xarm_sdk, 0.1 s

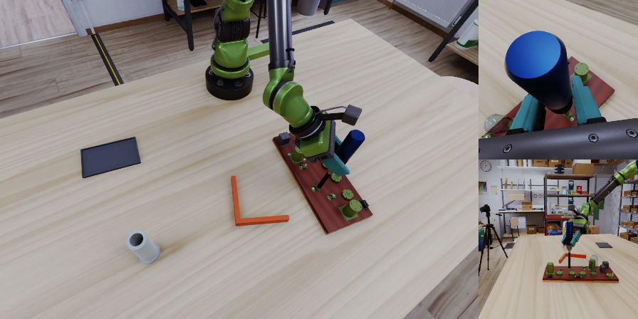R 496 -2 147, 54 53 -65, 69 -72 0, 37. Camera 622 -380 588, -45 34 -83, 52 85 7
arm.set_servo_cartesian([496.0, -1.5, 147.4, -179.7, -49.1, 43.7])
arm.set_gripper_position(331)

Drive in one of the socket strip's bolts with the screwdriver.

arm.set_servo_cartesian([494.9, -0.6, 146.3, -179.6, -49.7, 43.8])
arm.set_gripper_position(6)
